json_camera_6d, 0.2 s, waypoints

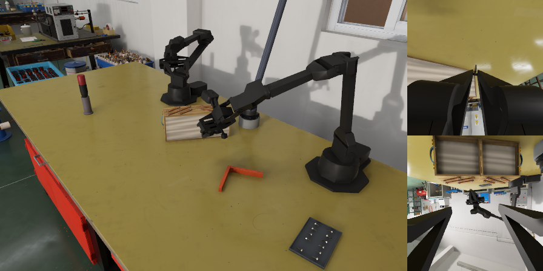R -111 -285 1367, 32 73 -60, 94 -15 32, 66. L 2 -2 1060, -49 45 75, -75 22 -62, 6. Camera 664, 1 -86 -50
{"right": {"position": [-0.111, -0.285, 1.367], "rotation": [-0.137, 0.667, 0.732, 0.936, -0.154, 0.316], "gripper": 0.066}, "left": {"position": [0.002, -0.002, 1.060], "rotation": [0.448, 0.863, -0.232, -0.751, 0.222, -0.622], "gripper": 0.006}}

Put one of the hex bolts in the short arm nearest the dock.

{"right": {"position": [-0.111, -0.286, 1.367], "rotation": [-0.138, 0.668, 0.731, 0.936, -0.155, 0.317], "gripper": 0.066}, "left": {"position": [-0.023, -0.026, 1.085], "rotation": [0.397, 0.901, -0.175, -0.769, 0.222, -0.599], "gripper": 0.000}}
